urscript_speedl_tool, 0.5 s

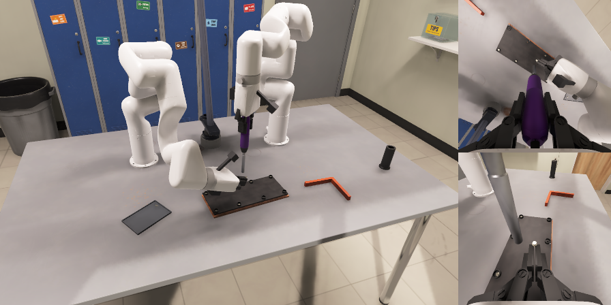R 55 707 924, 76 43 49, 55 0 -84, 2. L 65 492 957, 0 100 -1, -52 -1 -86, 30. Camera 816, 1 54 84, 100 -2 0

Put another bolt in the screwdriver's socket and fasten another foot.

speedl(in_tool([0.007, -0.039, -0.002, -0.02, 0.00, 0.01]), a=5) # right
rq_move(255) # right
speedl(in_tool([0.000, 0.000, 0.000, 0.00, 0.00, 0.00]), a=5) # left
rq_move(255) # left
